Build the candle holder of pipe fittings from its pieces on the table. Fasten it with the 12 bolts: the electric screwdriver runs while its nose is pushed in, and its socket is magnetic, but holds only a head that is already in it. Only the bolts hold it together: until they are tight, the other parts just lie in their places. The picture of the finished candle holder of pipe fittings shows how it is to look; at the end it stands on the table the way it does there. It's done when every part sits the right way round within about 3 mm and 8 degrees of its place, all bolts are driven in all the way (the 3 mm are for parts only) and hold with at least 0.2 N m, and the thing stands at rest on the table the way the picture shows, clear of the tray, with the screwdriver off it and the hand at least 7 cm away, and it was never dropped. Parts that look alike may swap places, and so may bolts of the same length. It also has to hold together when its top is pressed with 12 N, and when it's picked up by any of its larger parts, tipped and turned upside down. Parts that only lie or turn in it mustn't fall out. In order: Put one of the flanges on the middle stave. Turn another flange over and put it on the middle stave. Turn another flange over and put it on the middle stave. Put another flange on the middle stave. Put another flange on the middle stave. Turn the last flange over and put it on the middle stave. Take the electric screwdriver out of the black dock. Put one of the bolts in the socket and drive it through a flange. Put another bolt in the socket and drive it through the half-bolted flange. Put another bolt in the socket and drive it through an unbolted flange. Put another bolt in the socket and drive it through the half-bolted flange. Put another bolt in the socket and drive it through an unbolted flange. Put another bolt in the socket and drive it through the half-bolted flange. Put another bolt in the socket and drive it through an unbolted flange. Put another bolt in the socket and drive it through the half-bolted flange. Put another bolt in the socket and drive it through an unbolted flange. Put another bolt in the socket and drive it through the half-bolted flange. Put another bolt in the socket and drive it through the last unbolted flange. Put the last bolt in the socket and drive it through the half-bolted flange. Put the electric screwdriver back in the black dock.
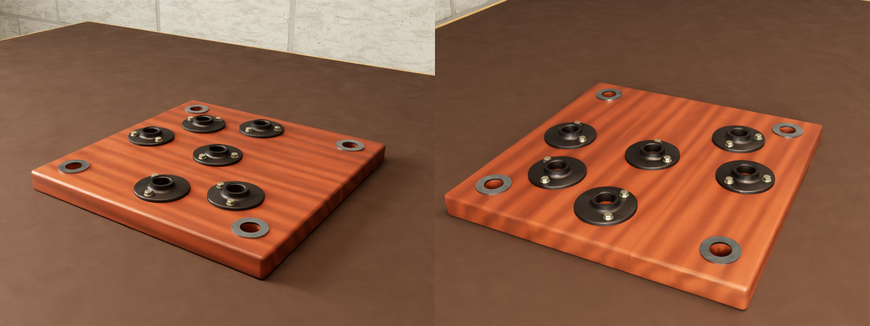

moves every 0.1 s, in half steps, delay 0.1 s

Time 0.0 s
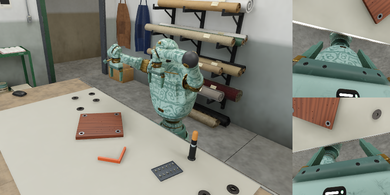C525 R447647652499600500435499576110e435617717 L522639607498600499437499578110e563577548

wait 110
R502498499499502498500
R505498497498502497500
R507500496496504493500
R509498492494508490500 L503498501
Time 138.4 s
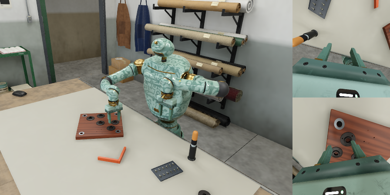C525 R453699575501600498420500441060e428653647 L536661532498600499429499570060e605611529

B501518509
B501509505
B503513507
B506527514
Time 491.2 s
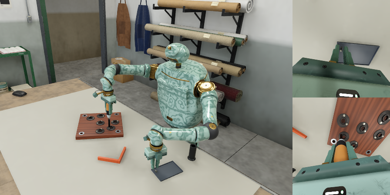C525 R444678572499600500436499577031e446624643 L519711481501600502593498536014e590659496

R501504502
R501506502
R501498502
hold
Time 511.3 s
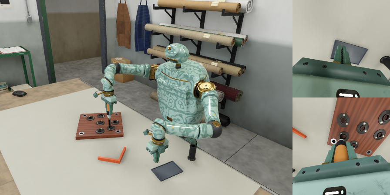C525 R444677572498600500436499577031e446621643 L521702487496600506582499558002e593654494

R561440497489500488500 L474490578535402505500
R580446498484500484500 L475488580540402502500
R590450496480500482500 L475488580543402498500
R590454496480500482500 L476488579547404493500
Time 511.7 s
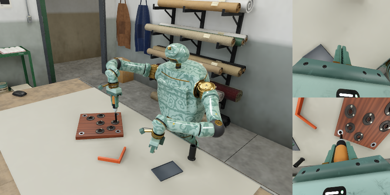C525 R457664571506599490436511576031e447615647 L515699504481596522523482596002e596653493

R592456495480500482500 L475488580550408490500
R592456495480500482500 L474488582554410485500
R578468494484500484500 L474484582556412481500
R556484493487500489500 L472482579560414479500
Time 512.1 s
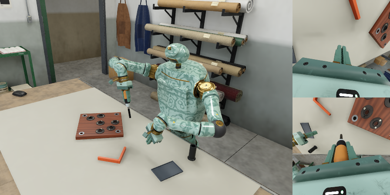C525 R479654570521594474440533573031e447613651 L508696524466585539448448568002e598654493

R534502492492500493500 L473482576564418474500
R517514493495500496500 L474480575566422471500
R507516496 L474482575569426467500
R503512498499500498500 L475484577570430466500
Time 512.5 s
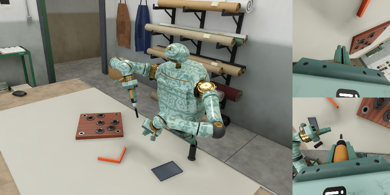C525 R486655568525592469441540571031e446616650 L502691540454572552414448496002e597656494

L477486569563442468500
L482488557553454472500
R500498500 L487490542541468479500
L491492528529480486500
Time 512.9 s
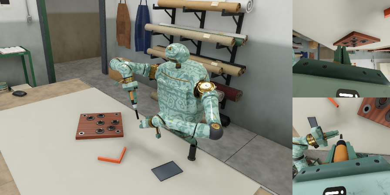C525 R486657568525592469442540571031e446616650 L497688554447559560418483445002e594659495

L494496517518488492500
R501498502 L497498511511492496500
L500498507505496497500
hold
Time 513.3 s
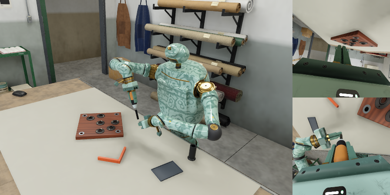C525 R486657568525592469442540571031e446617650 L495688557445555563423496436002e594660496

hold
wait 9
R503500501
R505506504
R507510505
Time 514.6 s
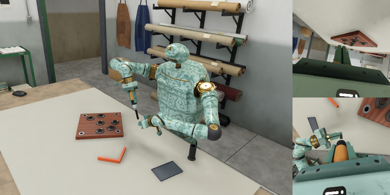C525 R486657568525592469442540571031e446617650 L495688557445555563423496436002e594660496

R507512505
R506510503
R503506501
R502504499
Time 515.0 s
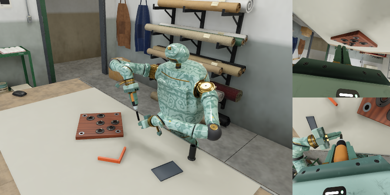C525 R487660569525592469442540571031e446618650 L495688557445555563423496436002e594660496

R502506496
R502506496
R503504498
R503506498
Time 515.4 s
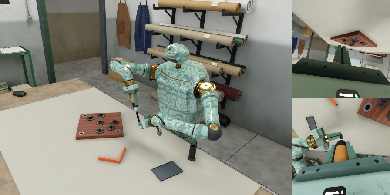C525 R487661568525592469442540571031e446619650 L495688557445555563423496436002e594660496

hold
R503506498 L499494503
R503506498
R504508500
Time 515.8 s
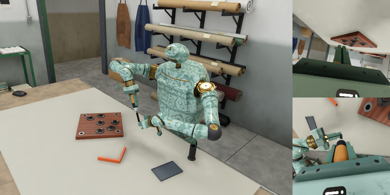C525 R488662568525592469442540571031e446619649 L496688557445556562423496436002e594660496

R503508498
R502508499
R502506499
R503504501
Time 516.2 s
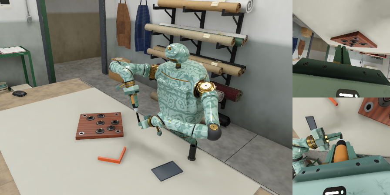C525 R488663567526591469442540570031e445620649 L495688557445556562423496436002e594660496

R502496503
R500492504
hold
hold
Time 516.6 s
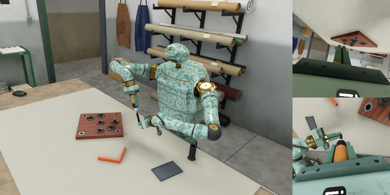C525 R488662568525592469442540571031e446619649 L495688557445555563423496436002e594660496

hold
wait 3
R501498502 L500498500501500502514
L500498500501500502512
L501498502500498500500
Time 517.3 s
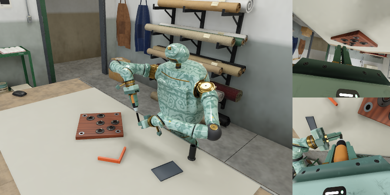C525 R488662568525592469442540571031e445619650 L495688557445555563423495436015e594660496

R500496500
hold
hold
R499490505
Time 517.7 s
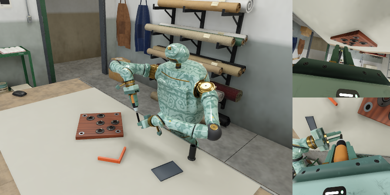C525 R488662568525592469442540571031e446619649 L495688557444555563423496436014e594660496

R494472510
R480470517502500503500 L508496493494504501504
R456488521509500508500 L519490482483510503500
R434510522517500513500 L536482467468518505506
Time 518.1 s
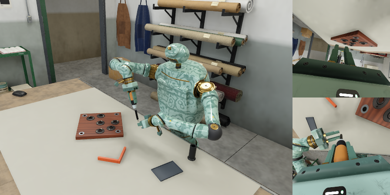C525 R482658571522593472440536572031e446616652 L497687555446558561421491439018e595658495

R419530519522500517500 L551474449454530508500
R409540518524500521500 L561468437445540509507
R408544521522500522500 L566466434441544506500
R415540521521500520500 L566466431442548504507
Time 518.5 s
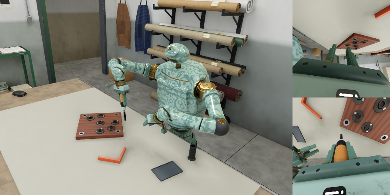C525 R463666575509599488437515576031e446616651 L510681543456576548410467471031e602646492

R429534518519500517500 L568464430444554500500
R453530511514500513500 L569460428447556496507
R478528506508500509500 L569456428450556494500
R493522504 L567454429453560490507
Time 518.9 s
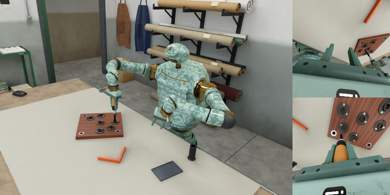C525 R451673578499600499436500577031e446618649 L525672527473592528409466523045e608635491

R499516503501500502500 L566456431457562486500
R498508501 L561460437462558483505
L553468444468550484500
R503498501 L543476454475540485500
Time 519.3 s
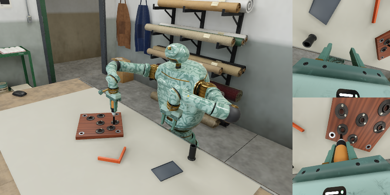C525 R451676578499600499436499577031e446619649 L538664513490599508426487566057e611628491

L531482470483528487500
L521488481491518492500
L515494489494512494500
L510496494495506496505
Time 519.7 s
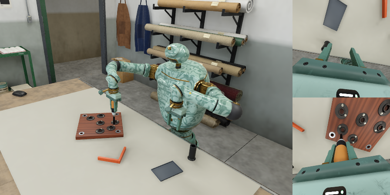C525 R451676578499600499436500577031e446619649 L543661508497600501437497578057e612626491

hold
hold
L500500500500500500497
hold
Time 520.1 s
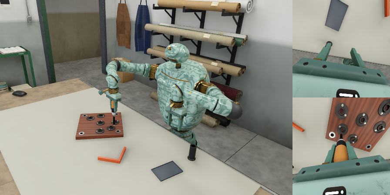C525 R451676578499600499436500577031e446619649 L544661507498600499438499579061e612625491

L501498502
hold
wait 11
R501500502
R503502501
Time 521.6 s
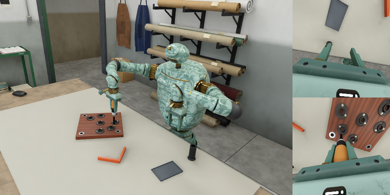C525 R451676578499600499436500577031e446619649 L544661507498600499438499579059e612625491

R503504501
R501506502
R501506502
R501506502
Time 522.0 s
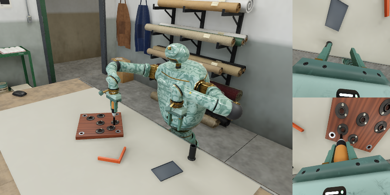C525 R451678578499600499436500577031e445620649 L544661507498600500438499579059e612625491

R501506502
R501506502
R501506502
R501506502
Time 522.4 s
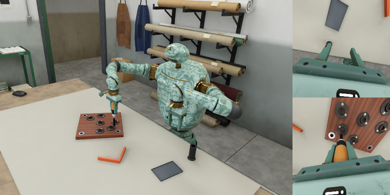C525 R451680578498600499436500577031e445621649 L544661507498600499438499579059e612625491

R502506499
R502506499
R503504501
R501498502
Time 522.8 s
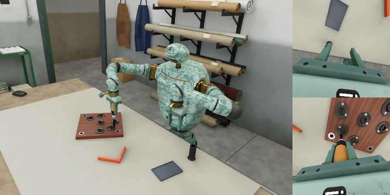C525 R451681578498600499436499577031e445622649 L544661507498600499438499579059e612625491

hold
hold
hold
hold
hold
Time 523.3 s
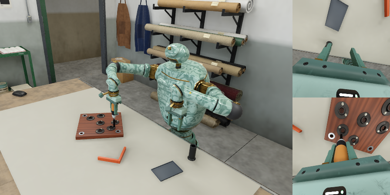C525 R451681578498600499436500577031e445622649 L544661507498600499438499579059e612625491

hold
R503500501
R503504501
R503508501
R501508502502500499500
R501508502
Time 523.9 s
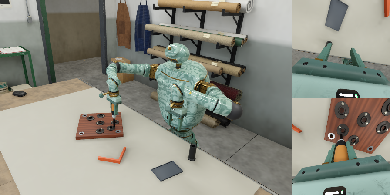C525 R452682578498600499436499577031e445622648 L544661507498600499438499579059e612625491

hold
R501508502
hold
R501508502
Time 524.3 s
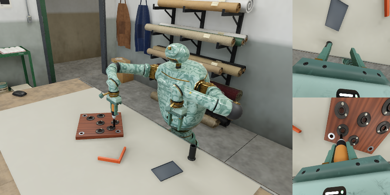C525 R452682578498600500436499577031e445622648 L544661507498600499438499579059e612625491

hold
R501508502
R501508502
R501508502
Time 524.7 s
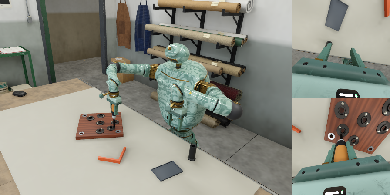C525 R452682578498600500436499577031e445623648 L544661507498600499438499579059e612625491

R501508502
R501508502
R501508502
R501510502
